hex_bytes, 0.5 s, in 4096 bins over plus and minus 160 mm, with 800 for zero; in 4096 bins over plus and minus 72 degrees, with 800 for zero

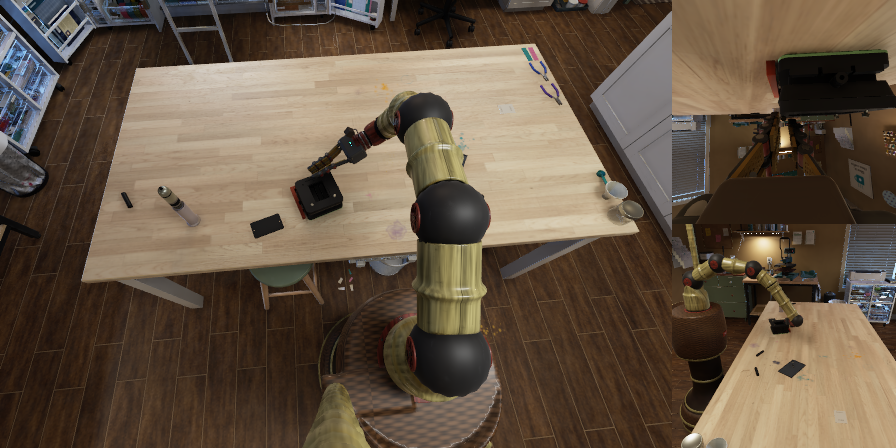R -67 875 599, -84 37 -38, 41 0 -91, 13. Base. Camera 965, 0 91 42, 100 0 0

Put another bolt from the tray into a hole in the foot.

8147FD843800800800E61800800800
